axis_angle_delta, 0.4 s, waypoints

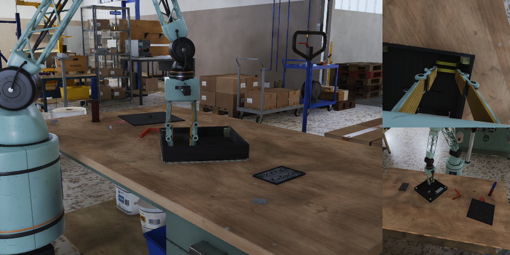R 513 -267 56, 0 0 -100, -84 53 0, 62. Base. Camera -323 -1336 419, 62 75 -22, 77 -64 0

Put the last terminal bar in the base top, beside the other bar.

position: 0.0 0.0 -0.5; rotation: 0.03 0.04 -1.00 0.5; gripper: 5.2
base: 0.0 -0.1 0.0
